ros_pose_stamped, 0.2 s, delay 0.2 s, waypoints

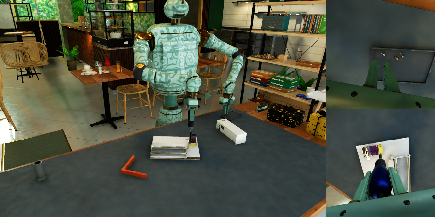R 500 -181 960, 0 0 -100, 87 -49 0, 35. L 297 303 802, 0 -2 -100, 3 100 -2, 12. Base. Camera 1427 -906 1505, -79 47 -39, 51 86 0
right_pose: {position: {x: 0.5005, y: -0.1806, z: 0.9602}, orientation: {x: -0.864, y: -0.503, z: 0.000, w: 0.002}}
right_gripper: {position: 0.0346}
left_pose: {position: {x: 0.2974, y: 0.3026, z: 0.8024}, orientation: {x: -0.016, y: -1.000, z: 0.011, w: 0.001}}
left_gripper: {position: 0.0117}
base: {forward: 0.0000, left: 0.0000, turn_left: 0.000}

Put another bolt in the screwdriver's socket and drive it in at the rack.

right_pose: {position: {x: 0.5025, y: -0.1808, z: 0.9546}, orientation: {x: -0.861, y: -0.508, z: -0.004, w: -0.001}}
right_gripper: {position: 0.0243}
left_pose: {position: {x: 0.2968, y: 0.3089, z: 0.7959}, orientation: {x: -0.031, y: -1.000, z: 0.000, w: 0.000}}
base: {forward: -0.0002, left: 0.0001, turn_left: 0.001}
